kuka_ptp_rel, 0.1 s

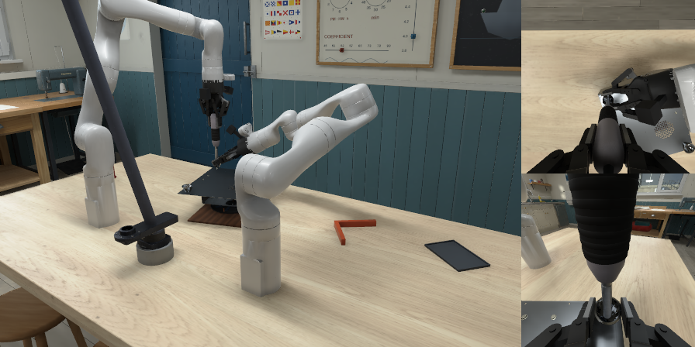R joints -5 76 -67 83 1 35 88, 460 167 145, -30 84 -46, 94 34 1, 34. L joints 6 18 -22 89 8 75 -29, 453 176 294, 0 1 -100, 0 -100 -1, 31. Camera -679 -907 599, 75 58 -31, 61 -79 -2

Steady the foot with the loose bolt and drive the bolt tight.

R: PTP_REL {A1 0.01, A2 0.13, A3 0.03, A4 -0.08, A5 0.05, A6 0.02, A7 0.07}
R: GRIP(24.3)
L: GRIP(20.8)
